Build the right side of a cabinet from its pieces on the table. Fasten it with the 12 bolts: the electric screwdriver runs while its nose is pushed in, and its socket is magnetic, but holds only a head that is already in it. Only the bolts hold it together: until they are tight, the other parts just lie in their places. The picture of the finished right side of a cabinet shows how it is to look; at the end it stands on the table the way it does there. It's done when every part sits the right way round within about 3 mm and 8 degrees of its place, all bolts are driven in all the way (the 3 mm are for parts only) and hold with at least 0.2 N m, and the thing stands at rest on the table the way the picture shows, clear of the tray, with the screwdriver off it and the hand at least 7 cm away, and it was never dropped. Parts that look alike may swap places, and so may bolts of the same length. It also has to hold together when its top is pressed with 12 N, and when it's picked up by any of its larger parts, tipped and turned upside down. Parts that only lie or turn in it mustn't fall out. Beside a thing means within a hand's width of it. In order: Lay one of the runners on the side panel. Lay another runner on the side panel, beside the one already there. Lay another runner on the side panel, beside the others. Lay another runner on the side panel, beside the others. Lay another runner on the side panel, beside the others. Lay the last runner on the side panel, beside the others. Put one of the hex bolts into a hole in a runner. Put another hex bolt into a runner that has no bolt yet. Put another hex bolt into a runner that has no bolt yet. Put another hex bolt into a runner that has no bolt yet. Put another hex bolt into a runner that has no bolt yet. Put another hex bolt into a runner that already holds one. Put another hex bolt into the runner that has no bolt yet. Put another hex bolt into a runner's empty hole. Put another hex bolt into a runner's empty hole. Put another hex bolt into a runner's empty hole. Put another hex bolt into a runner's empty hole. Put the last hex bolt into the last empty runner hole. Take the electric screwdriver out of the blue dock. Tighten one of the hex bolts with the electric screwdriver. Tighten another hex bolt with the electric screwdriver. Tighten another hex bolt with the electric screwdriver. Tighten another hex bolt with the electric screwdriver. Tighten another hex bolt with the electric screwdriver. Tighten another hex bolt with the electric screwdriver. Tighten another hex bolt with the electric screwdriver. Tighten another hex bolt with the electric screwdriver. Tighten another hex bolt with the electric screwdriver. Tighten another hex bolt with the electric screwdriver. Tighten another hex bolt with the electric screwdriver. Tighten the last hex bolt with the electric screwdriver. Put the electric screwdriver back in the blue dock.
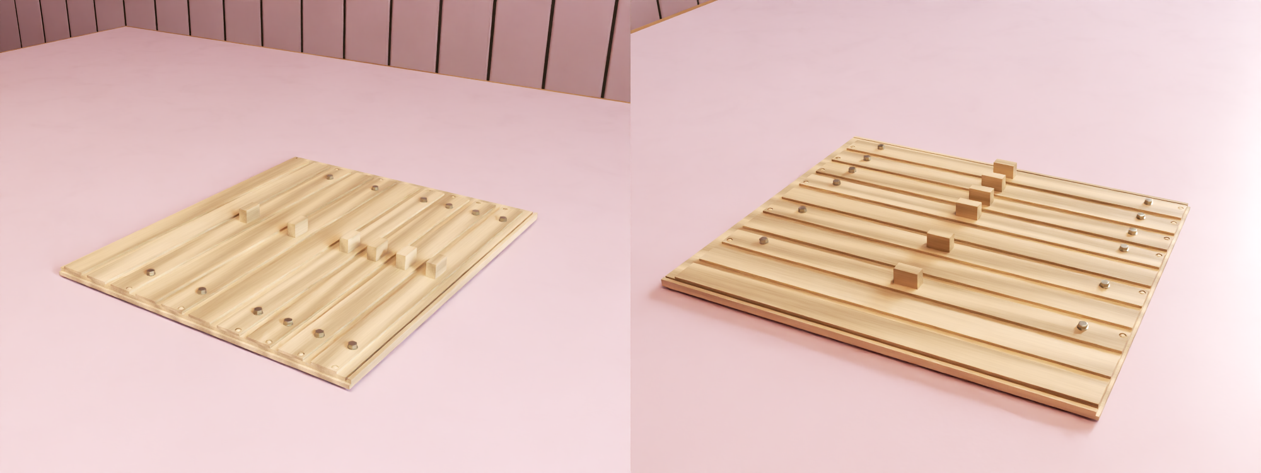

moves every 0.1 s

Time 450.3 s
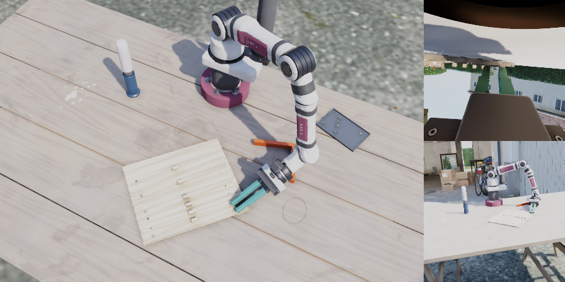C557 R519768371421536450553499415013

R500492500
R502485501
R510482503502499496500
R521481507505497491500
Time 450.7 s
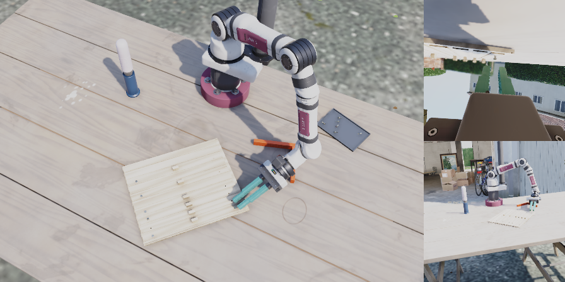C557 R519763372422537450553499415013

R532486513508496487500
R541492517510495484500
R545497520511495483500
R545500522511495483500
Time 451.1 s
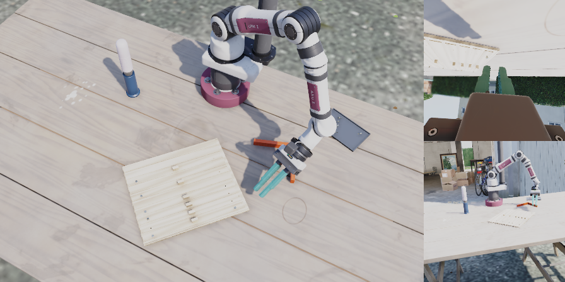C557 R537758379437561451560497420013

R544502524511495484500
R543502525511495484500
R542501527512496485500
R541501529512496486500
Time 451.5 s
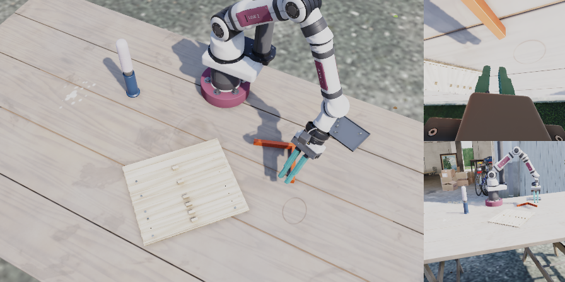C557 R553758388455578457564495424013

R540501532512496486500
R539501534512496487500
R539502535512496488500
R538502535512496488500
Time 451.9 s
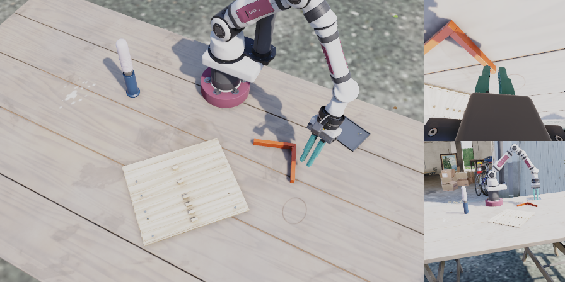C557 R570758402473591469568495427013

R536502535513496488500
R535501536513496488500
R533502538513496489500
R531504539513496490500
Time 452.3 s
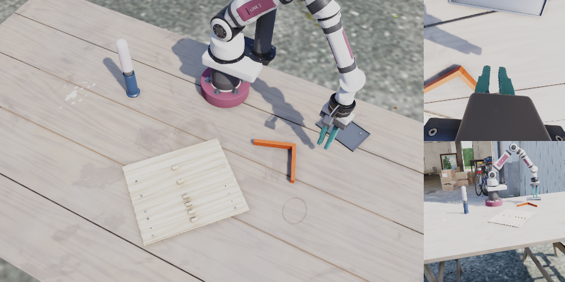C557 R587759420492599487572497431013

R530505540513496490500
R527506540513497490500
R524511538512497491500
R519515533511497493500
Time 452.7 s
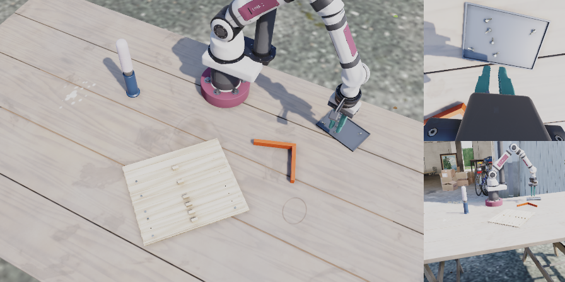C557 R598761435504600502575498434013

R511517521508498495500
R505516510504499497500
R502510504
hold
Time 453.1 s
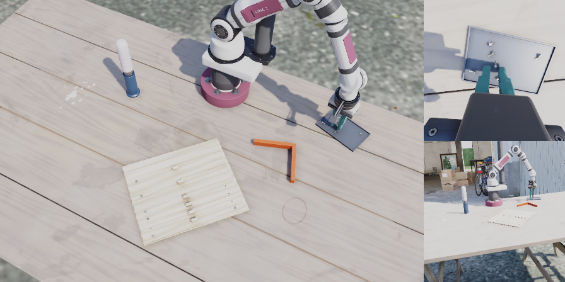C557 R602768442509599511577500436013

hold
hold
hold
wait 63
R501501500
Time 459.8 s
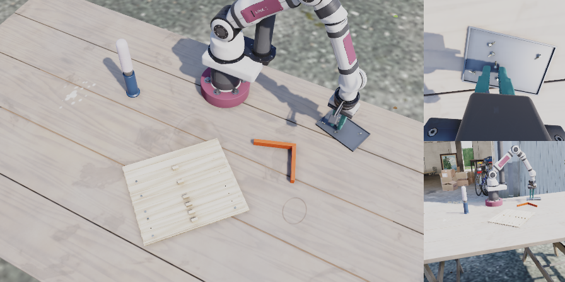C557 R602768443509599511577500436013

R501504500500501500500
R501506501
R501506501
R500504500
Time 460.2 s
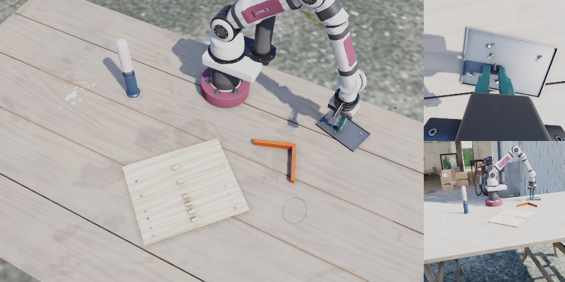C557 R602771443509599511576500435013

hold
R500501499500500500487
hold
hold
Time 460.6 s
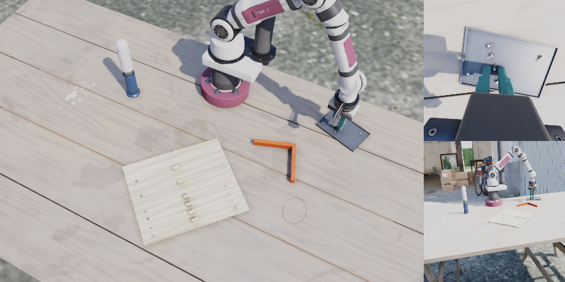C557 R602771443509599511576500435012

R500501500
hold
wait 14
R500499500
R500492500
